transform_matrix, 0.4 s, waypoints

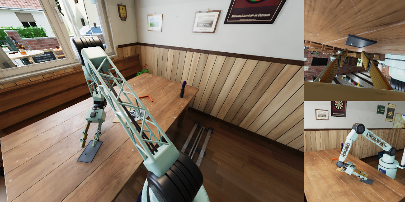R 592 61 816, -56 75 -35, -79 -61 -3, 60. Base. Head -56 37. Camera 29 138 1456, 45 -67 -60, -83 -56 0
matrix: 0.236 -0.792 -0.564 0.592 -0.256 -0.610 0.750 0.061 -0.938 -0.033 -0.346 0.816; gripper: 0.060
base: 0.000 0.000 0.000
head: -0.981 0.641

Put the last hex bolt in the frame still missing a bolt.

matrix: 0.185 -0.790 -0.585 0.597 -0.227 -0.614 0.756 0.089 -0.956 -0.008 -0.293 0.802
